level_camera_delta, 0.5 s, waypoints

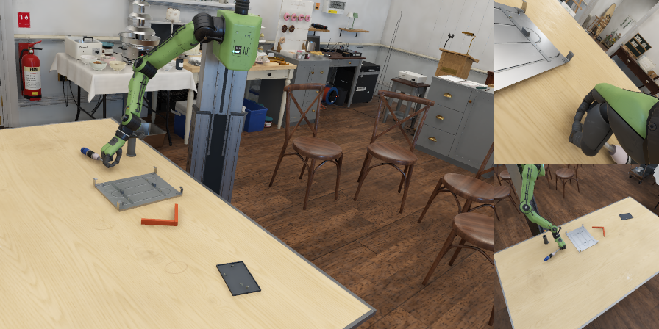R -480 888 1783, -7 99 9, -60 3 -80, 0, tips 18 39 106, 20 51 108, 7 44 65, -10 42 57. Base. Camera 1657, 6 40 91, 99 -15 0

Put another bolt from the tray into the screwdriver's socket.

R499501499491500489500t501503498i500497498m500500500r500499501 B500500500
